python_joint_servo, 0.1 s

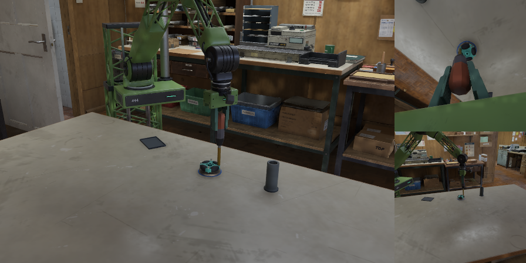R joints -1 45 87 -1 48 -6, 953 19 166, 0 0 -100, 13 -99 0, 31. Torso joints 607. Base. Camera 1985 -552 599, -85 40 -35, 42 91 0
arm.servo_j([-0.025, 0.788, 1.517, -0.013, 0.845, -0.100])
arm.gripper.move(0.031)
torso.move(0.607)
base.move(0.000, 0.000, 0.000)

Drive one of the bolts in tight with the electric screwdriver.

arm.servo_j([-0.024, 0.791, 1.519, -0.010, 0.840, -0.102])
arm.gripper.move(0.000)
